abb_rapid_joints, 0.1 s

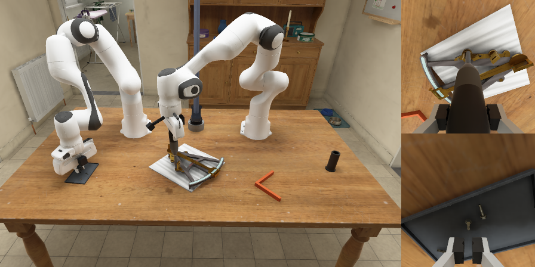R joints -69 27 35 146 -52 19 -48, 443 -538 32, 0 0 -100, -87 49 0, 8. L joints 10 20 44 116 -19 52 -1, 431 -92 219, 1 4 -100, -91 -42 -3, 37. Camera 1387 28 822, -85 0 -53, -1 100 1
T_ROB_R: MoveAbsJ [-69.0,26.6,34.7,145.7,-51.8,19.0,-47.9], vmax, fine, tool0;
T_ROB_R: g_MoveTo 8.1;
T_ROB_L: MoveAbsJ [9.8,19.5,43.5,116.3,-19.2,52.2,-1.0], vmax, fine, tool0;
T_ROB_L: g_MoveTo 37.5;

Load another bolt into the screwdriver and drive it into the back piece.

T_ROB_R: MoveAbsJ [-67.0,28.2,32.0,145.0,-54.7,17.7,-46.1], vmax, fine, tool0;
T_ROB_R: g_MoveTo 9.1;
T_ROB_L: MoveAbsJ [9.9,19.8,43.3,116.7,-19.7,51.6,-0.8], vmax, fine, tool0;
T_ROB_L: g_MoveTo 27.5;
